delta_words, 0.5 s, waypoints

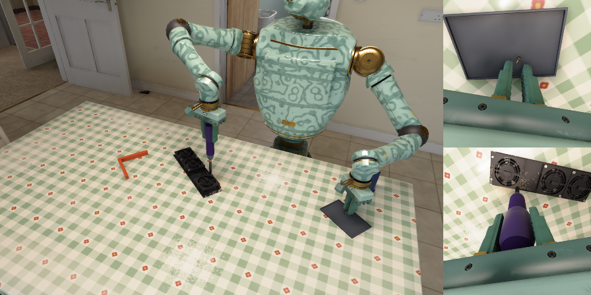R -39 615 930, 0 100 -1, -80 0 60, 37. L 457 795 747, 1 100 1, -23 0 97, 15. Base. Camera 821, 0 58 81, 100 -1 0

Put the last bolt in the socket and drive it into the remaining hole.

R up 1 tipaway 0 close 10 L right 0 tipaway 0 B500499500
